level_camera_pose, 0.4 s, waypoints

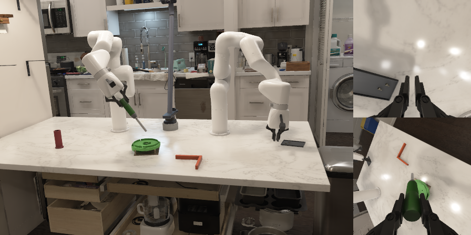R -282 311 1666, 58 79 -17, -79 50 -35, 30. L 490 545 1713, -10 99 4, -99 -10 6, 10. Camera 603, -1 24 97, 100 5 0
R429578667558579483421550465030 L622636678490599504401490506010

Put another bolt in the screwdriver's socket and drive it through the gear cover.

R429578667558579483421550465020 L643638691500600500404500472011
